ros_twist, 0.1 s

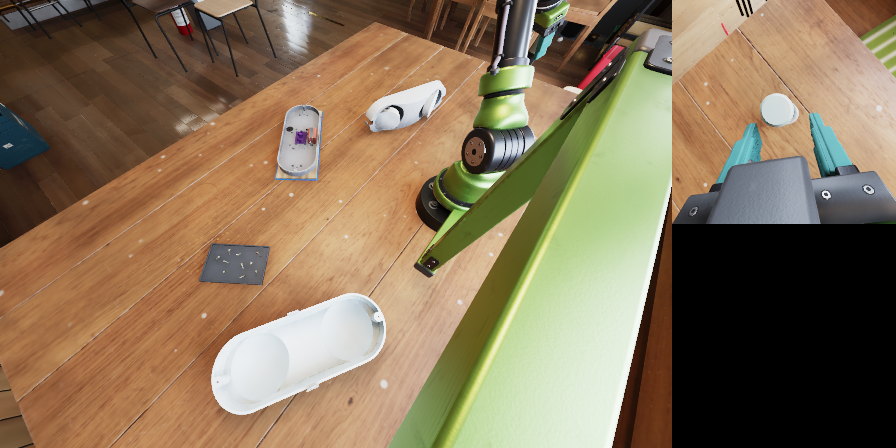R 75 -545 179, -23 -41 -88, -87 50 0, 56. Camera 21 451 527, 30 -36 -88, -77 -64 0

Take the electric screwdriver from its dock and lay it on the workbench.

twist: {linear: {x: -0.011, y: -0.035, z: -0.084}, angular: {x: 0.00, y: 0.00, z: 0.00}}
gripper: {position: 0.057}
